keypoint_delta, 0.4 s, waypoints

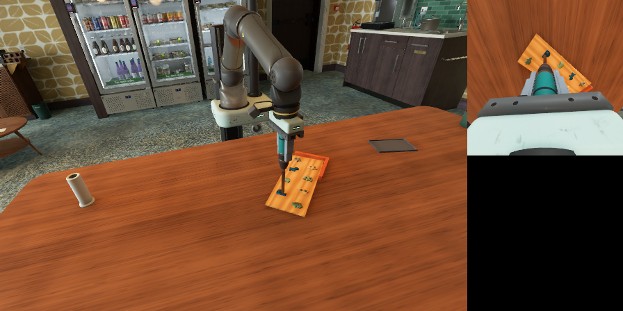R 121 359 573, 2 100 1, -29 0 96, 33. Base. Camera 522, -4 53 85, 100 8 0

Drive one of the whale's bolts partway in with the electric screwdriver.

R500506501497499509503499490
